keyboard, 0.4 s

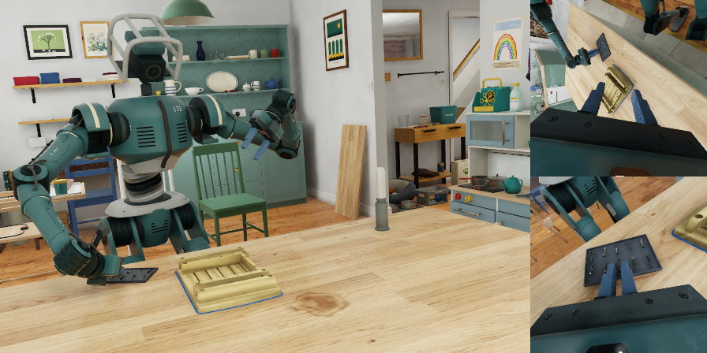R -419 417 1175, 15 50 85, 99 0 -17, 10. L -56 157 1470, -56 71 -43, 57 70 43, 48. Base. Camera 447, -1 16 99, 100 8 0

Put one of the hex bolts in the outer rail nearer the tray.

R> d2 f9 w11
